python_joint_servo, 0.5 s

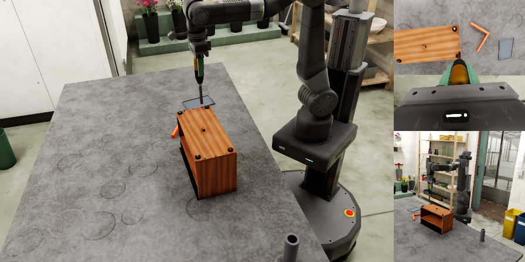R joints 34 19 69 0 93 -3, 398 -310 341, 1 -1 -100, -52 -85 0, 32. Torso joints 355. Base. Camera 1167 478 867, -55 -60 -59, -69 72 -8
arm.servo_j([0.597, 0.328, 1.197, 0.001, 1.616, -0.051])
arm.gripper.move(0.032)
torso.move(0.355)
base.move(0.000, 0.000, 0.000)

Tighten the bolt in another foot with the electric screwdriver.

arm.servo_j([0.589, 0.300, 1.231, 0.007, 1.609, -0.042])
arm.gripper.move(0.000)
